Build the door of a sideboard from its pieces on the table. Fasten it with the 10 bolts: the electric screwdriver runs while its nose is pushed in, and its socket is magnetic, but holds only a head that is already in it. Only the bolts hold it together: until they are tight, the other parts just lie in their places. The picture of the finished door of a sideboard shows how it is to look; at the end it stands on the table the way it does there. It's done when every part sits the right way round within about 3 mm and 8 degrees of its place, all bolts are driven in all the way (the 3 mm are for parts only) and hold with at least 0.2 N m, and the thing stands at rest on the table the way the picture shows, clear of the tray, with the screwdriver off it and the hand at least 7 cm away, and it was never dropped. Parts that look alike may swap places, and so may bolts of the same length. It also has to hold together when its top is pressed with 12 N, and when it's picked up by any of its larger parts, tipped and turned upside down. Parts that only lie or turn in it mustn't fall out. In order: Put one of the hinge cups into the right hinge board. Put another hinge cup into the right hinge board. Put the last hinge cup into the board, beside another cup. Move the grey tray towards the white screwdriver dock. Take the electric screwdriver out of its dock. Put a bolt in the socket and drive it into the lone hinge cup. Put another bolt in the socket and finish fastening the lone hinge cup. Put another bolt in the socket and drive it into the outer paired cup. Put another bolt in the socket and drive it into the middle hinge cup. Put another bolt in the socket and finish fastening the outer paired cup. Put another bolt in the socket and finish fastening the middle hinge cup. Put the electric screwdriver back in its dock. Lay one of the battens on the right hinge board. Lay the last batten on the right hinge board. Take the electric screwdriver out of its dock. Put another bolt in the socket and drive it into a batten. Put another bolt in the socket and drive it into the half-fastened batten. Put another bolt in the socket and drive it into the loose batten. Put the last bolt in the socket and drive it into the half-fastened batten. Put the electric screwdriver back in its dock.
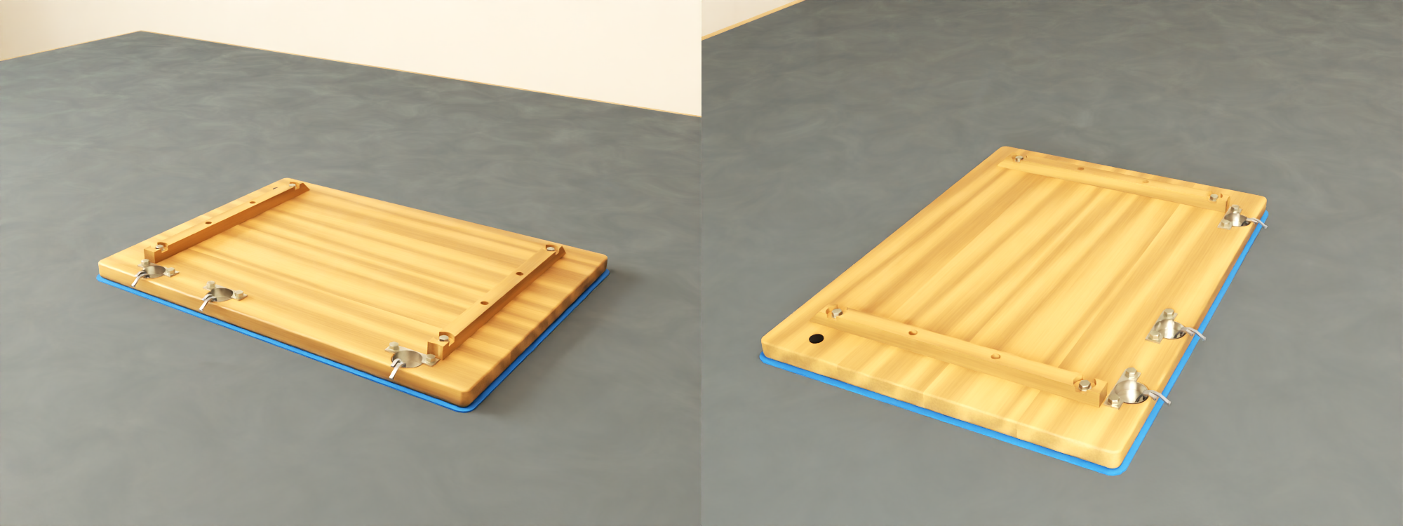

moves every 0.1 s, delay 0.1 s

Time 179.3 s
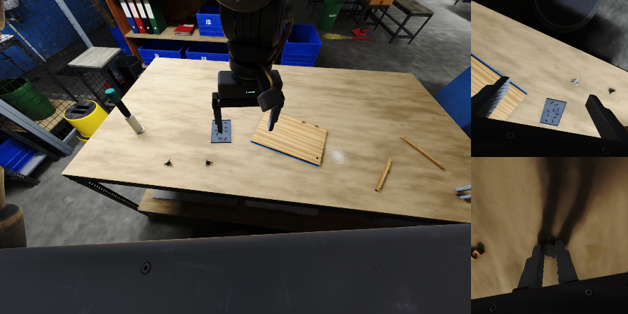C557 R712643301500599514499514401018e654556268 L505570317500600500400500495110e444490309

R492487501500496501500 L496509507499483491460
R484484503500493502500 L493513509497475487464
R472483507500489504500 L492517511495468484500
R461484509500484506500 L491518514494465482500
R452488509501479507500 L492518514492464481500
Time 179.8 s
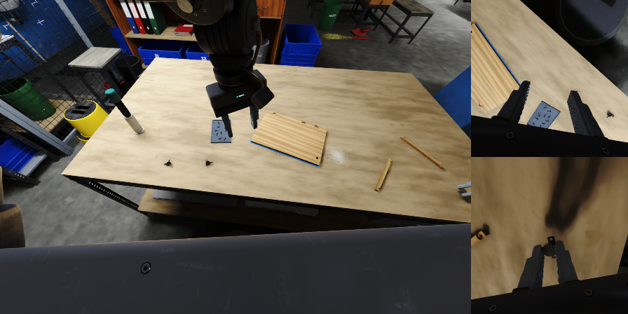C557 R706637303496599515508515401018e656551264 L503576320517599499409515461054e430497314

R447491510502477508500 L492518514489464481500
R444491512503476509500 L493518513486464481500
R442491513504476510500 L492517514484465481500
R441491513505476510500 L492517514482466480500
R441491512506476510500 L492516513480468480500
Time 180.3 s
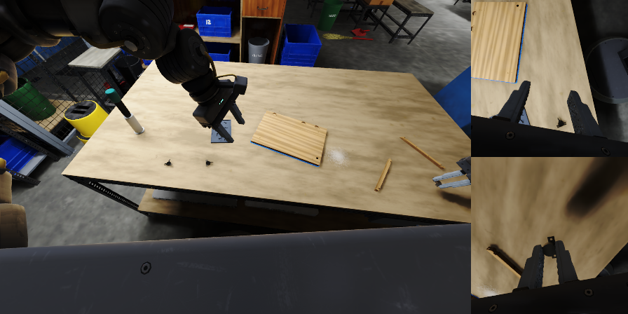C557 R678631309476596513545523414018e658550253 L499585328550586501463522410054e400524320

R442490512507476510500 L492516513478470480500
R443490513508477510500 L491517514476472480500
R444490513508478510500 L491517514474473480500
R443490513509478511500 L491517514472475480500
R442490512510478511500 L491516514471477480500
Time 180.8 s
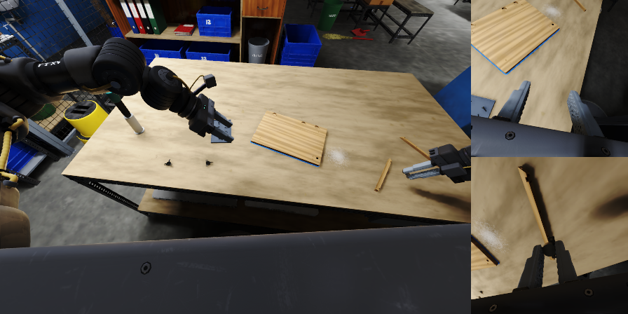C557 R649626316457590511570541442018e658550252 L495594335576565502515485402054e381551314

R441490512511478511500 L490517514469478480500
R442490512512479510500 L490515514468481479500
R442490513513479511500 L490516513467483479500
R442491512514480511500 L489516514466486479500
R442491512515481511500 L489515514465488479500
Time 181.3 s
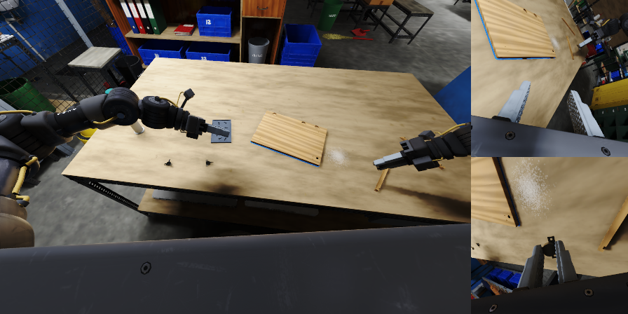C557 R624622321441580509577559476018e658549255 L491601341592539502530434431054e374570305

R442491512515482511500e498497513 L490515513464491480500
R443492513515482511500 L492514512466493481500
R443494512516482512500 L496512511471495483500
R444496512517483512500e495501521 L501510509477497487500
R444496512518484512500 L507506507484498491500
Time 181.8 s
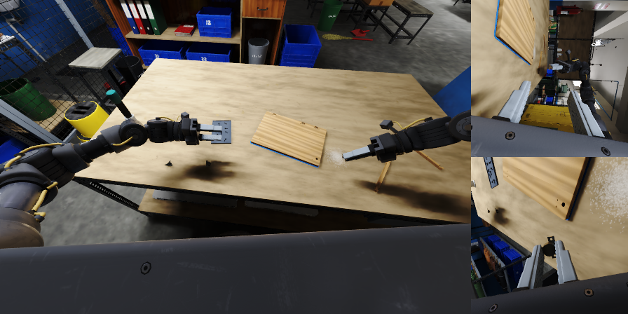C557 R596619328425566506566573517018e656550262 L487610348600508503509402484054e375590296

R444495513519485512500 L510503504491499495500
R443496512518486512500 L509500502
R443496512519487512500e488506532 L507501501
R443496512520488512500 L504501500500500500500e501500503
R443496512521489512500
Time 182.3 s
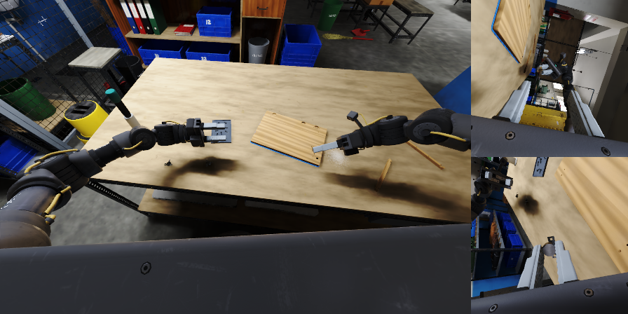C557 R565615335412547503540571559018e650550280 L490609350600500504500400500054e379595297

R442495512520489512500
R444496512520490512500
R444496513521491513500
R444497513522492513500
R443496513522493513500
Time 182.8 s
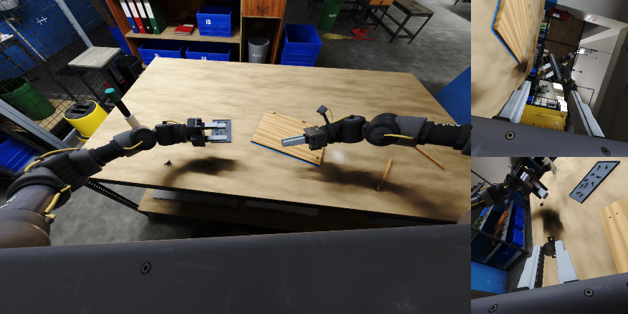C557 R537613341404528500514549586018e639560298 L491610350600500504500400500054e379594297

R445496513522494513500
R445496512522495513500
R448497511521496512500e462525528
R452497510519497511500
R459497508516498510500
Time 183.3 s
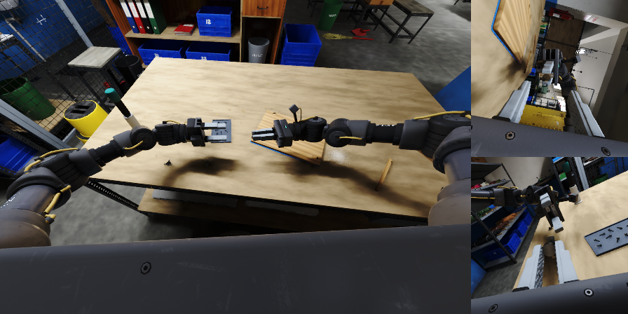C557 R510611347400509497498516599018e621571313 L491610350600500504500400500054e379594297

R471498505512499507500
R483499503507500505500
R492500502
R497500500501500501500
hold
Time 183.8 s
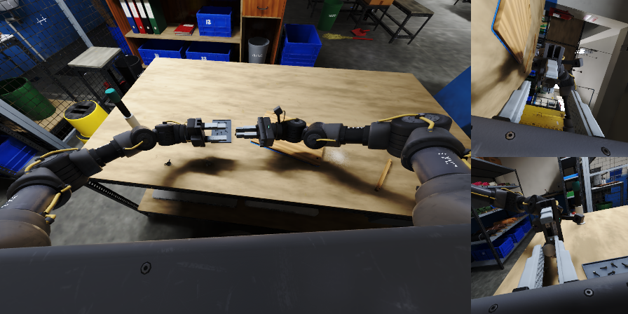C557 R500610349400500496496501600018e614577316 L491610350600500504500400500054e379595297

hold
hold
hold
hold
hold
hold
R500500500
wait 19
L500499500500500500490
L502499500500500499500
L505500501
L509501501500501498500
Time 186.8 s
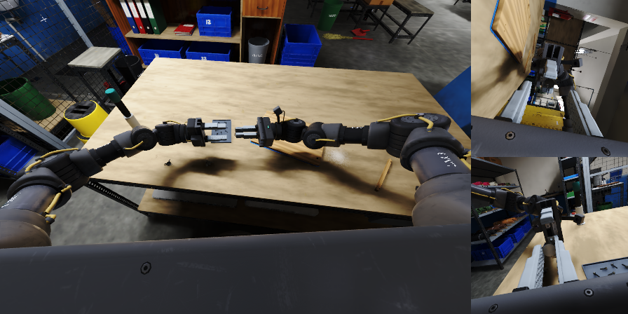C557 R499610349400500496496500600018e614576316 L491610350600500504500400500045e379595297

L513500502499502497500
L515500502499502497500
L515499502499502498500
L512499501500501499500
L509499500
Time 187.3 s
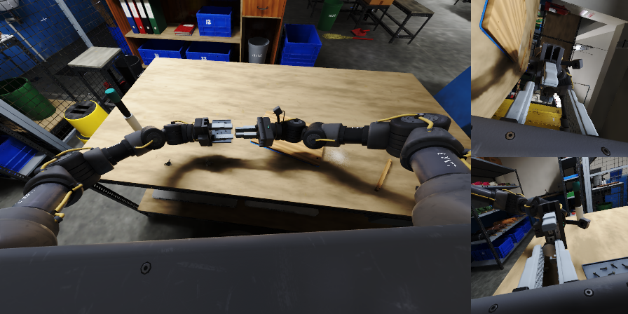C557 R499610349400500496496500600018e614576316 L498610351600496501496400501044e386597300

L505500500
hold
hold
L500500500500500500460
L500500500500500500460
L500500500500500500460
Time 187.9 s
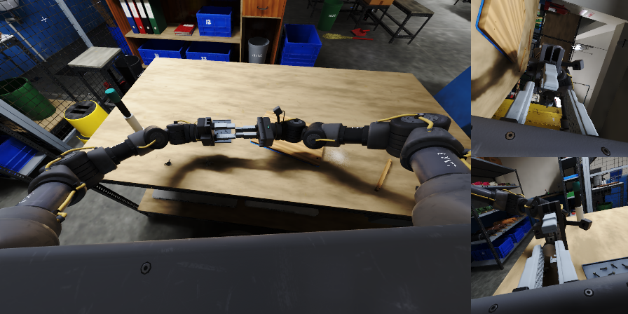C557 R499610349400500496496500600018e614576316 L499610351600496501496400501044e387598301

L500500499500500500467
hold
hold
hold
L500500500
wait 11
R500500500500500500514
R500500500500500500508
hold
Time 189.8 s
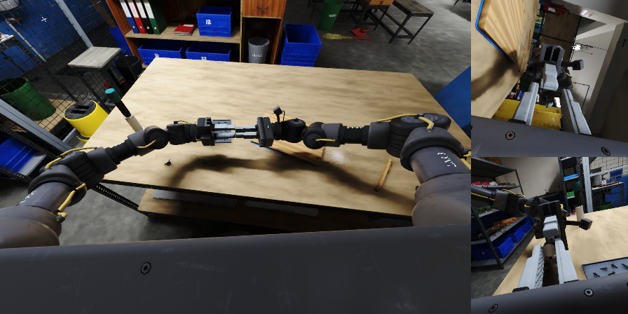C557 R499610349400500496496500600018e614576316 L499610351600495501495400501032e387598301

hold
hold
R501500500
R503500500
R512500500
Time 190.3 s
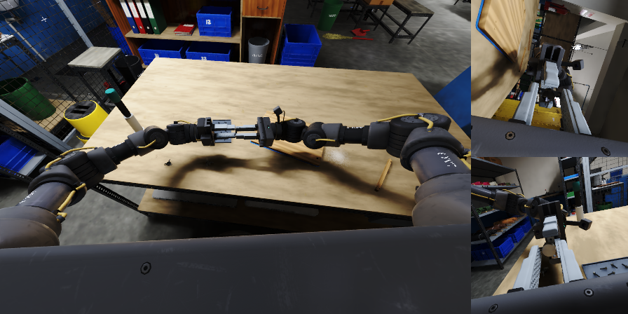C557 R500610349400500496496500600026e614576316 L499610351600495501495400501032e387598301

R523500501
R527500501
R525499501
R515499501
hold
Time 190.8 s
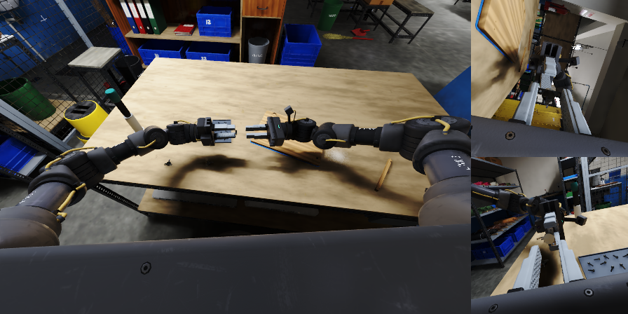C557 R510610350400500496496500600026e620575312 L499610351600496501496400501032e387598301

hold
hold
hold
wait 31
B500500498
R503500499 L503499500 B500500493
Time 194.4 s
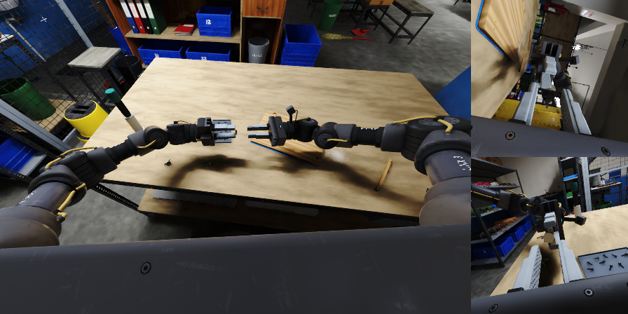C557 R511610350400500496496500600026e621575312 L499610351600495501495400501032e387598301

R508500499500502500500 L508500500500502500500 B500500484
R514500498500503500500 L515500499500503500500 B500500474
R519500498500504500500 L519500499500504500500 B500500465
R521500498500504500500e514495489 L521499499500504500500 B500500457
R520500497500504500500 L519499499500504500500 B500500449
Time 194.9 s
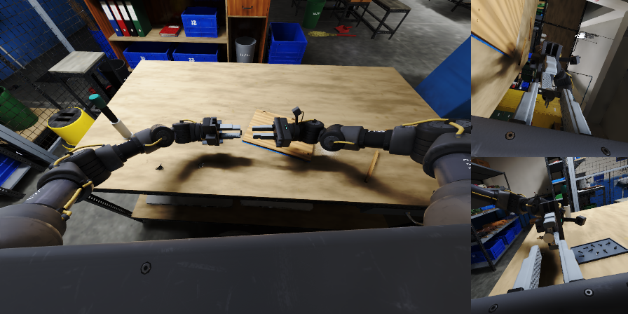C557 R517610349400500501501500600026e626573307 L506610351600495496495400502032e393598305

R518499497500504500500 L518499499500504500500 B500500443
R517500496500504500500 L517500498500504500500 B500500435
R516500496500503501500 L516500498500503500500 B500500430
R514500497500503500500 L515500498500503500500 B500500425
R512500497500503500500 L513499498500503500500 B500500422
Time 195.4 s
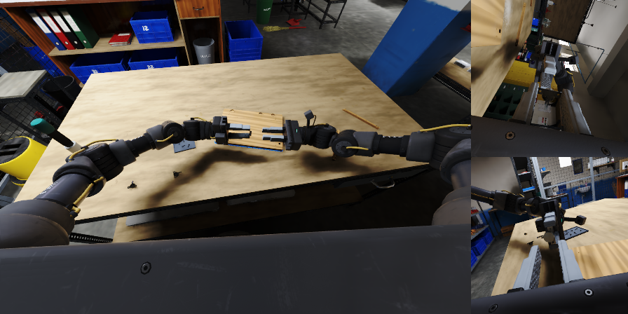C557 R526610348400500507507500600026e632572302 L514610350599495490495400502032e400597309

R509499498 L510499498 B500500419
R508500498500502500500 L508500499500502500500 B500500416
R507499498 L507500499 B500500415
L505500499 B500500415
R502499499 L502500499 B500500415
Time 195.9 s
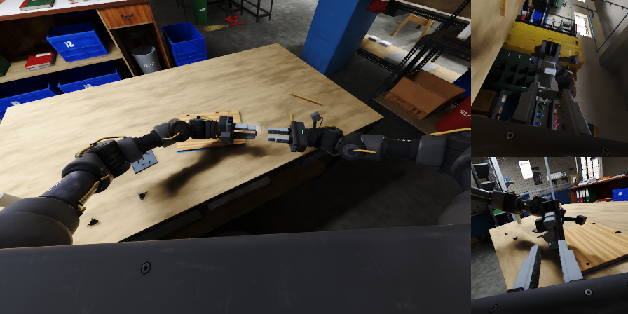C557 R529610347401500510510500599026e632572303 L518610349599495487495400502032e401597308

R499499499 L500499499 B500500418
R497500500 L497499500 B500500421
R494500501 L494500500500499500500 B500500424
R493500502500499500500 L492500501500498500500 B500500430
R490499502500498500500 L489500501500498500500 B500500437
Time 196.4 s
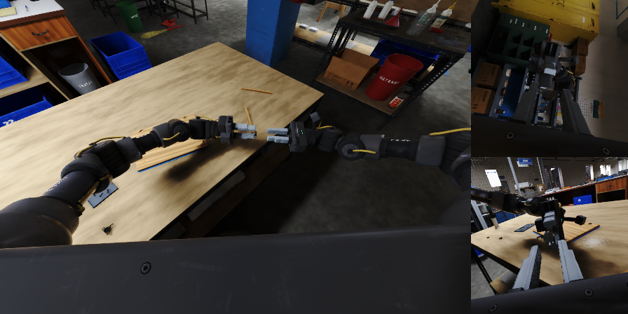C557 R528610347400500509509500600026e634572300 L517610349599495488495400502032e402597310

R487499502500497500500 L487499502500497500500 B500500443
R486500502500497500500 L486500502500497500500 B500500450
R485500503500497500500 L485500502500497500500 B500500457
R484500503500496500500 L483500501500497500500 B500500466
R482500503500496500500 L481500501500496500500 B500500476
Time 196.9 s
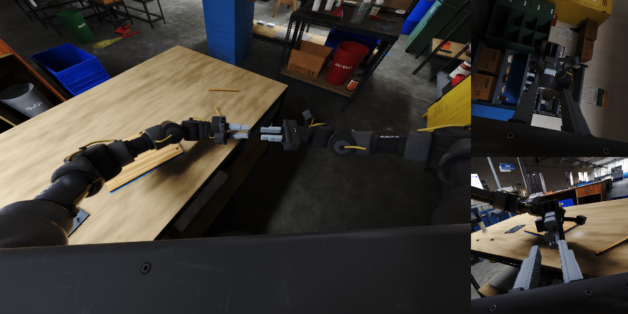C557 R522610348400500505505500600026e630573305 L511610350600495492495400502032e397597306

R480500503500496500500 L479500501500495500500 B500500485
R479499502500496500500 L479500501500495500500
R480499502500496500500e483499515 L481499500500496500500
R484500501500496500500 L484500500500497500500
R490500501 L490500500
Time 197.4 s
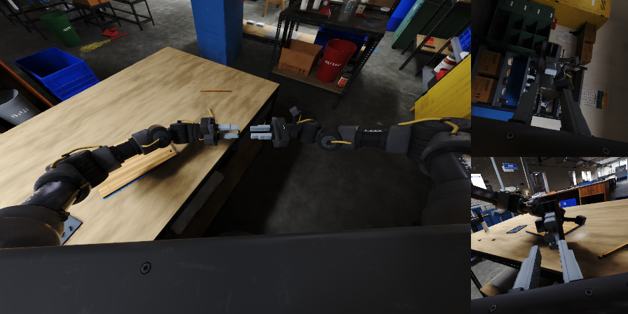C557 R512610350400500497497500600026e622574311 L501610351600496500496400501032e388598301

L496500500
R499500500 L499499500
L499500500500499500500
L499500500
hold
